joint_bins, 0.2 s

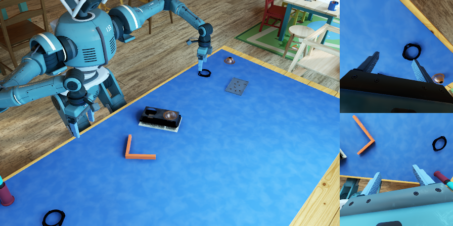R joints 88 66 -71 111 -84 107 -154, 409 -310 245, 0 0 -100, 35 -94 0, 85. L joints 57 98 -70 104 92 -76 29, 323 528 104, 0 0 -100, -39 92 0, 90. Torso joints 349. Base. Camera 1223 -737 1056, -51 56 -65, 73 68 2

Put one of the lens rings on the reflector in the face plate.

128 128 128 128 128 128 128 198 122 131 121 107 134 140 111 209 128 128 128 128
